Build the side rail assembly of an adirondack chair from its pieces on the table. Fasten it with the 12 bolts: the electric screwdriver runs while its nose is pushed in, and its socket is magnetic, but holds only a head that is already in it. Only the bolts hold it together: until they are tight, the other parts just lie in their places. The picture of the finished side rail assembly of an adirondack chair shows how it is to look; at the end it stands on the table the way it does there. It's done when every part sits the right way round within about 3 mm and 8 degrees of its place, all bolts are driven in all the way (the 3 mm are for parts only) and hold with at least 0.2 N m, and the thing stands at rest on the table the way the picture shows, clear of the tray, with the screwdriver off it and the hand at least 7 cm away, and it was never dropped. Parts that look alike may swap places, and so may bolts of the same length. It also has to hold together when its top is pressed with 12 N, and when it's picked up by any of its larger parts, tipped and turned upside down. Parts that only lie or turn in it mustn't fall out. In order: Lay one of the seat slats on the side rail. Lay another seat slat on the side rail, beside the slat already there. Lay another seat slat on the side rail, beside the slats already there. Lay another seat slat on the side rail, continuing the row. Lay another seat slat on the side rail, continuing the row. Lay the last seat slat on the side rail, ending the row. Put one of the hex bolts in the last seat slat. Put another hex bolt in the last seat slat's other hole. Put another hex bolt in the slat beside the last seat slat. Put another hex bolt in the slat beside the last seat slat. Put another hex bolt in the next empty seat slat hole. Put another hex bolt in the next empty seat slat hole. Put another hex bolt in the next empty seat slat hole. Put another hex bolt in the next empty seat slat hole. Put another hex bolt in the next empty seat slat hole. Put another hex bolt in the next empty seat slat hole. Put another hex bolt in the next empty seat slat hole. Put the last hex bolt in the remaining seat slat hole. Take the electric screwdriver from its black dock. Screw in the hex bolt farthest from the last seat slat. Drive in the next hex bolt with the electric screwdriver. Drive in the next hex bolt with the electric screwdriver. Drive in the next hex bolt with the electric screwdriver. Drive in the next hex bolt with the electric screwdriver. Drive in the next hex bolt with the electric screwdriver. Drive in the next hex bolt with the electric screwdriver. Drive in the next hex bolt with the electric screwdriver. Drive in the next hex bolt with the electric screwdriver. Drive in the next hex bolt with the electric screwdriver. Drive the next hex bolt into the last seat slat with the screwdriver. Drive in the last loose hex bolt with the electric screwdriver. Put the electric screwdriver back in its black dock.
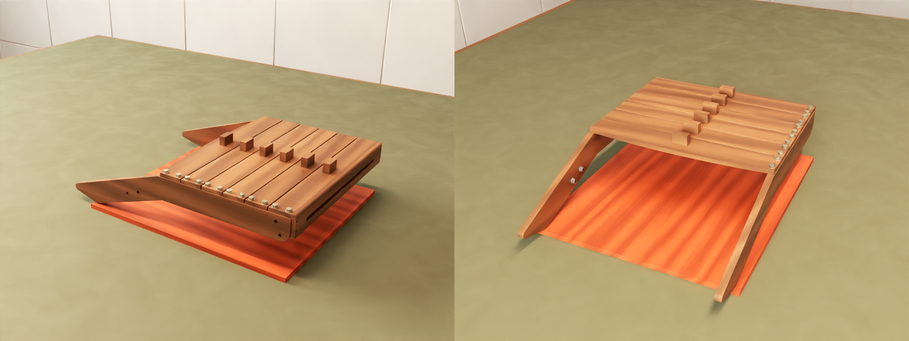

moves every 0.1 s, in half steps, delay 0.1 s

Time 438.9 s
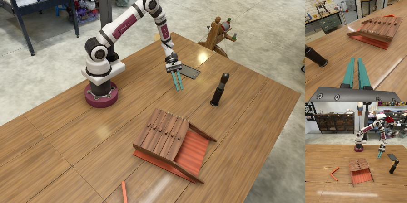C546 R551686457528558423405526485010

R555520597549518497500
R555520597549518497500
R554518596549518497500
R554518596549518497500
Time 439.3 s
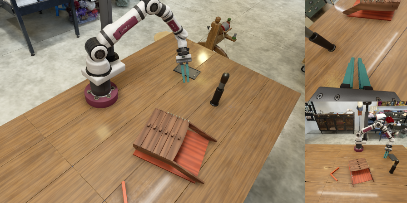C546 R563689478519581444405529509010

R555520597551518496500
R555520597551518496500
R551518590546518497500
R544516578542516497500
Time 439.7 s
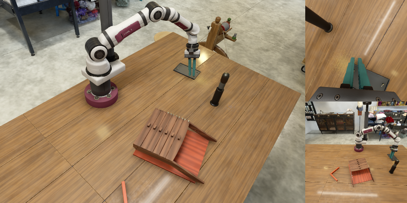C546 R574693498515595473408523532010

R535512561533512497500
R525508541524508498500
R516506523515504498500
R508502509506502499500
